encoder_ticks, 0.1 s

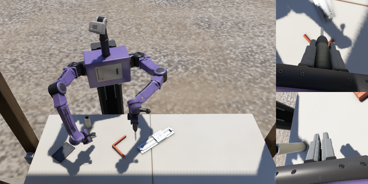R joints 110 24 20 77 24 -85 106, 467 -195 100, -49 51 -71, 87 19 -46, 8. L joints 99 23 86 74 -45 -112 -18, 577 92 261, -1 0 -100, 96 -27 -1, 29. Torso joints 760. Base. Camera 1498 -99 1486, -70 16 -70, 24 97 -2
3300,2326,2279,2920,2316,1082,3250,8,3174,2312,3023,2894,1535,774,1840,29,760,0,0,2048

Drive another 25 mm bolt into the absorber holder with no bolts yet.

3373,2310,2172,2968,2235,1203,3335,9,3120,2285,3033,2785,1472,803,1743,0,763,0,0,2048
